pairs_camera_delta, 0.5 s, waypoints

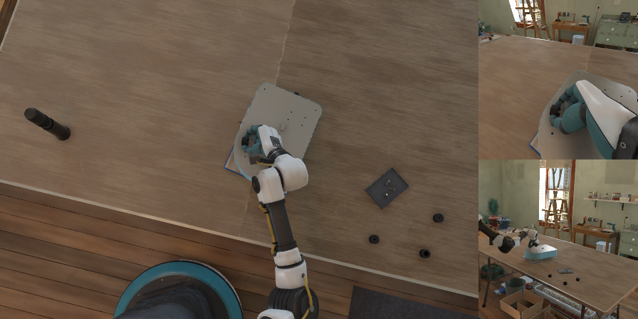R 21 -51 1185, -57 8 81, 15 -97 20, 10, tips 16 30 124, 15 66 125, 7 45 63, -10 43 57, -22 41 51. Base. Camera 1259, 0 -19 -98

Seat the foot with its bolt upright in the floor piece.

position x=-7 y=-2 z=-2 rotation rx=-3.3 ry=+21.5 rz=-4.2 grip=-10 thumb thumb_x=+1 thumb_y=+15 thumb_z=-4 index index_x=+3 index_y=-16 index_z=-5 middle middle_x=+0 middle_y=+0 middle_z=+0 ring ring_x=+0 ring_y=-1 ring_z=+0 little little_x=+0 little_y=+1 little_z=-1 | base forward=+0 left=+0 turn_left=+0.0
